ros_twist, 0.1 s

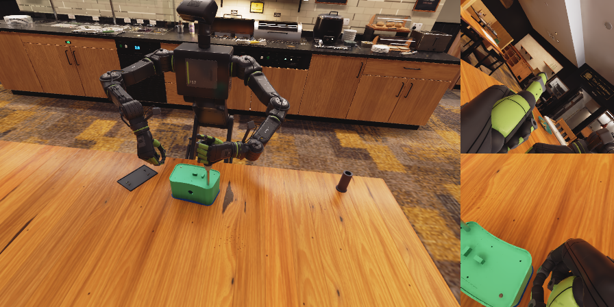R 585 -42 147, -33 47 -82, 94 7 -34, 0, tips 17 40 106, 19 51 107, 6 43 70, -10 40 62, -21 40 56. L 618 90 277, -25 -96 8, -96 24 -14, 0, tips 65 -95 80, 22 -40 75, 5 -36 73, -11 -35 73, -29 -46 78. Base. Camera 1303 288 748, -80 -8 -59, -13 99 5

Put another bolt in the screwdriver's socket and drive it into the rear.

right_twist: {linear: {x: -0.046, y: -0.069, z: -0.063}, angular: {x: -0.26, y: -0.10, z: -1.13}}
right_gripper: {position: 0.000}
right_thumb: {thumb_x: 0.000, thumb_y: -0.020, thumb_z: 0.000}
right_index: {index_x: -0.014, index_y: 0.033, index_z: 0.008}
right_middle: {middle_x: 0.000, middle_y: 0.000, middle_z: 0.000}
right_ring: {ring_x: 0.000, ring_y: 0.000, ring_z: 0.000}
right_little: {little_x: -0.002, little_y: 0.000, little_z: 0.010}
left_twist: {linear: {x: 0.003, y: -0.001, z: -0.013}, angular: {x: 0.00, y: 0.00, z: 0.00}}
left_gripper: {position: 0.000}
left_thumb: {thumb_x: 0.000, thumb_y: 0.000, thumb_z: 0.000}
left_index: {index_x: 0.000, index_y: 0.000, index_z: 0.000}
left_middle: {middle_x: 0.000, middle_y: 0.000, middle_z: 0.000}
left_ring: {ring_x: 0.000, ring_y: 0.000, ring_z: 0.000}
left_little: {little_x: 0.000, little_y: 0.000, little_z: 0.000}
cmd_vel: {linear: {x: 0.000, y: 0.000}, angular: {z: 0.00}}
